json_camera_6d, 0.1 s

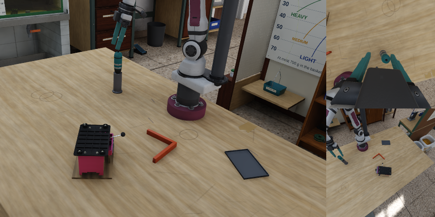R -203 -277 1388, -34 87 36, -37 -48 79, 60. Camera 699, 9 -87 -49
{"arm": {"position": [-0.203, -0.277, 1.388], "rotation": [-0.864, -0.132, -0.485, -0.373, -0.479, 0.795], "gripper": 0.060}}

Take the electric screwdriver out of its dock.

{"arm": {"position": [-0.201, -0.279, 1.412], "rotation": [-0.866, -0.118, -0.486, -0.375, -0.488, 0.788], "gripper": 0.060}}
